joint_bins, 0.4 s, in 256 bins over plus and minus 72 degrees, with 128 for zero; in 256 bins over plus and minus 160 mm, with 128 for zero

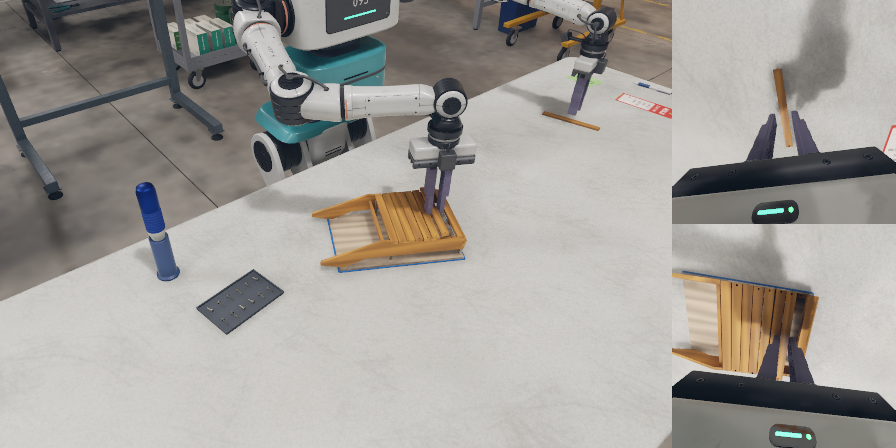R joints 77 21 -79 73 -103 93 -99, 546 -115 82, 0 0 -100, 50 87 0, 16. L joints 69 72 -77 62 -92 81 3, 444 605 47, 0 0 -100, -25 97 0, 29. Torso joints 325. Base. Camera 1158 -874 809, -61 48 -63, 62 78 0

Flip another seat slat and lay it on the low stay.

127 128 128 128 128 127 128 26 128 128 128 128 128 128 128 57 128 128 128 128
